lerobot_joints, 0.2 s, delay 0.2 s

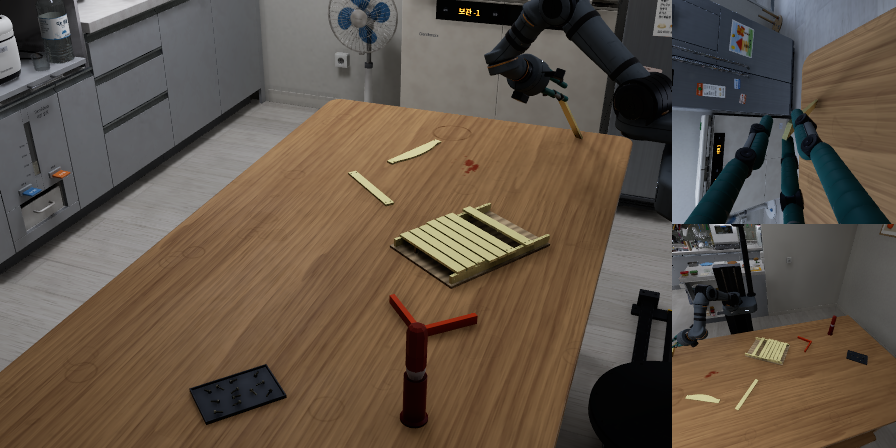R joints 3 23 47 98 -93 80 -31, 449 -412 173, -42 -76 -49, -64 63 -43, 30. Torso joints 704. Base. Camera 183 1760 945, 35 -80 -49, -92 -39 -2
{"j1.pos": 3.2, "j2.pos": 23.4, "j3.pos": 47.4, "j4.pos": 97.5, "j5.pos": -92.9, "j6.pos": 79.6, "j7.pos": -31.3, "grip.pos": 23, "t1.pos": 703.6, "forward.pos": 0.0, "left.pos": 0.0, "turn_left.pos": 0.0}

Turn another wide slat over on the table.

{"j1.pos": 4.5, "j2.pos": 23.3, "j3.pos": 44.7, "j4.pos": 97.6, "j5.pos": -74.1, "j6.pos": 64.7, "j7.pos": -35.9, "grip.pos": 22, "t1.pos": 703.6, "forward.pos": 0.0, "left.pos": 0.0, "turn_left.pos": 0.0}
